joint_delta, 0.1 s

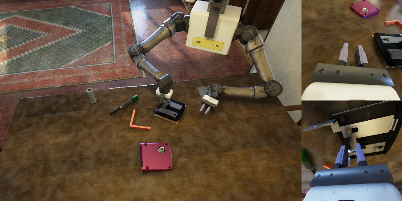R joints 71 34 -78 96 -105 91 -115, 545 -152 71, 1 2 -100, 10 100 2, 24. L joints 50 41 -84 119 -19 -63 -95, 527 105 57, 93 -25 -29, -26 -97 0, 22. Torso joints 478. Base. Camera 1347 84 1095, -59 -24 -77, -37 93 -1

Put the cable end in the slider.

R499500499500498498500489
